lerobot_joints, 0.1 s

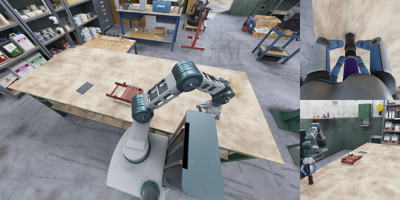R joints 86 70 36 90 0 48 -40, -352 -348 115, -9 -4 -100, -45 -89 7, 55, tips 0 -37 157, 36 0 157, 0 37 156, -36 0 156. Torso joints 576. Base. Head -75 54. Camera -41 92 778, 15 -57 -81, -97 -26 0
{"j1.pos": 86.4, "j2.pos": 70.3, "j3.pos": 36.4, "j4.pos": 90.1, "j5.pos": 0.0, "j6.pos": 47.9, "j7.pos": -39.5, "grip.pos": 35, "thumb_x.pos": 0.0, "thumb_y.pos": -37.3, "thumb_z.pos": 157.0, "index_x.pos": 35.9, "index_y.pos": 0.0, "index_z.pos": 156.8, "middle_x.pos": 0.0, "middle_y.pos": 37.2, "middle_z.pos": 156.3, "ring_x.pos": -36.3, "ring_y.pos": 0.0, "ring_z.pos": 156.4, "t1.pos": 575.6, "forward.pos": 0.0, "left.pos": 0.0, "turn_left.pos": 0.0, "pan.pos": -75.0, "tilt.pos": 54.0}

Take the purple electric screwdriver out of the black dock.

{"j1.pos": 86.4, "j2.pos": 70.3, "j3.pos": 36.4, "j4.pos": 90.2, "j5.pos": 0.0, "j6.pos": 47.9, "j7.pos": -39.5, "grip.pos": 37, "thumb_x.pos": 0.0, "thumb_y.pos": -39.3, "thumb_z.pos": 157.0, "index_x.pos": 40.3, "index_y.pos": 0.0, "index_z.pos": 157.6, "middle_x.pos": 0.0, "middle_y.pos": 39.0, "middle_z.pos": 157.7, "ring_x.pos": -39.0, "ring_y.pos": 0.0, "ring_z.pos": 157.3, "t1.pos": 575.6, "forward.pos": 0.1, "left.pos": 0.0, "turn_left.pos": 0.0, "pan.pos": -75.0, "tilt.pos": 54.0}
